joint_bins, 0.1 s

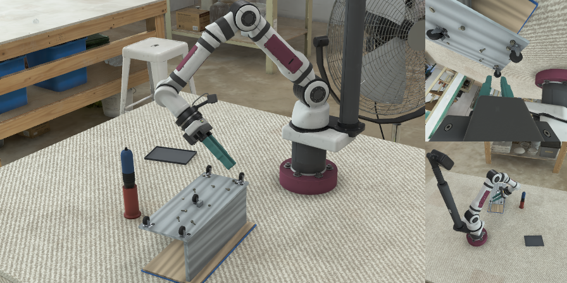R joints 35 35 101 3 99 -20, 313 -55 172, -11 73 -67, -89 -37 -26, 20. Camera 1475 824 887, -71 -57 -41, -61 79 -3

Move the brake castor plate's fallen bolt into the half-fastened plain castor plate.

136 133 133 139 129 135 64
